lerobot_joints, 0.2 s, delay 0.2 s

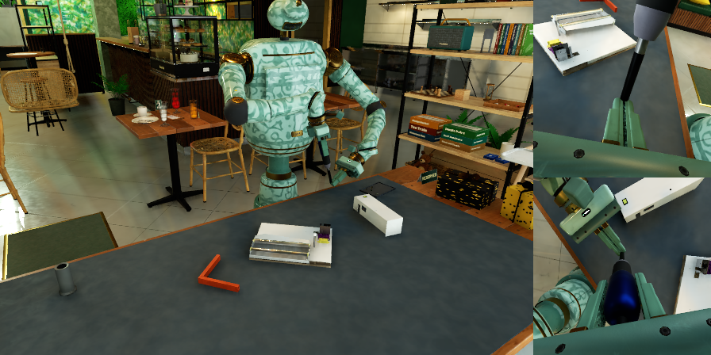R joints 72 28 -85 118 99 -92 48, 347 -14 1034, 0 29 -96, 92 -36 -11, 35. L joints 34 41 -72 96 112 -39 117, 348 47 885, 1 -84 -55, -100 -1 0, 1. Torso joints 442. Base. Camera 1427 -906 1505, -79 47 -39, 51 86 0
{"right_j1.pos": 72.1, "right_j2.pos": 27.9, "right_j3.pos": -84.8, "right_j4.pos": 117.6, "right_j5.pos": 99.4, "right_j6.pos": -91.8, "right_j7.pos": 48.0, "right_grip.pos": 31, "left_j1.pos": 34.0, "left_j2.pos": 41.5, "left_j3.pos": -72.4, "left_j4.pos": 95.8, "left_j5.pos": 112.1, "left_j6.pos": -39.1, "left_j7.pos": 117.1, "left_grip.pos": 1, "t1.pos": 442.3, "forward.pos": 0.0, "left.pos": 0.0, "turn_left.pos": 0.0}

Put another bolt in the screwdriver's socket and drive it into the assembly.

{"right_j1.pos": 70.8, "right_j2.pos": 27.8, "right_j3.pos": -83.5, "right_j4.pos": 117.1, "right_j5.pos": 99.7, "right_j6.pos": -93.1, "right_j7.pos": 17.7, "right_grip.pos": 22, "left_j1.pos": 34.1, "left_j2.pos": 41.1, "left_j3.pos": -72.3, "left_j4.pos": 95.3, "left_j5.pos": 112.5, "left_j6.pos": -39.4, "left_j7.pos": 116.7, "left_grip.pos": 0, "t1.pos": 442.4, "forward.pos": 0.0, "left.pos": 0.1, "turn_left.pos": 0.0}
